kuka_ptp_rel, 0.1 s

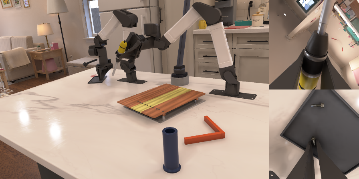R joints -82 -10 139 52 90 106, 131 -504 15, 0 0 -100, -14 -99 0, 9. L joints 75 15 115 -44 152 32, 318 -142 224, 97 -23 4, 21 78 -59, 31. Camera 1110 585 411, -73 -60 -32, -61 79 -10

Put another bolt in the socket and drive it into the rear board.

R: PTP_REL {A1 0.00, A2 0.00, A3 0.00, A4 0.05, A5 -0.04, A6 -0.01}
R: GRIP(0.0)
L: GRIP(26.5)
